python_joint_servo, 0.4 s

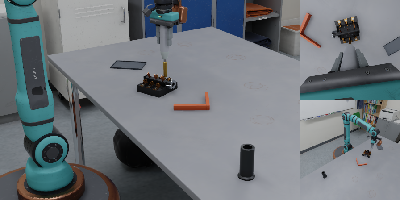R joints 31 -7 107 0 79 -22, 515 -268 191, 0 1 -100, 16 99 1, 37. Base. Camera -1161 -1178 764, 79 47 -40, 49 -87 -3
arm.servo_j([0.535, -0.114, 1.875, 0.004, 1.378, -0.380])
arm.gripper.move(0.037)
base.move(0.000, 0.000, 0.000)

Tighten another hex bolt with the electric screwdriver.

arm.servo_j([0.535, -0.115, 1.859, 0.004, 1.395, -0.380])
arm.gripper.move(0.000)
